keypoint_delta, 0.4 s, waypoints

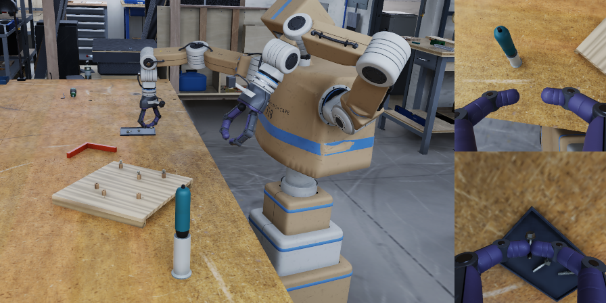R -300 656 1980, 0 100 2, -64 2 -77, 0, tips 0 -8 129, 0 7 129. L 19 383 1077, -49 85 -21, -39 0 92, 23, tips 0 20 130, 0 -19 131. Base. Camera 1440, 2 35 94, 100 -5 0

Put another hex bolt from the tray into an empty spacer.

R503500484489499520508501511t500503498i500493496 L500500500501500496498501504t500500500i500500500 B500500500
